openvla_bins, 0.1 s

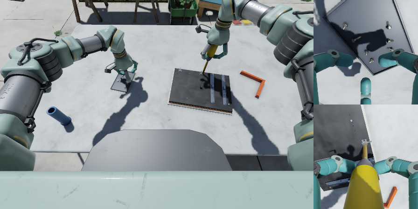R 264 -238 680, 0 52 86, 83 -47 28, 28, tips 0 -24 132, 18 11 132, -17 11 132. L -156 -160 763, 8 46 89, -96 -21 19, 43, tips 0 30 133, 26 -15 133, -26 -15 133. Base. Head 0 59. Camera 1363, 0 -52 -86

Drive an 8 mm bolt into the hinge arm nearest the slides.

128 128 128 128 128 128 23 128 128 127 128 128 127 128 128 128 128 128 128 128 128 128 78 128 128 128 128 128 128 128 128 128 128 128 128 128 128
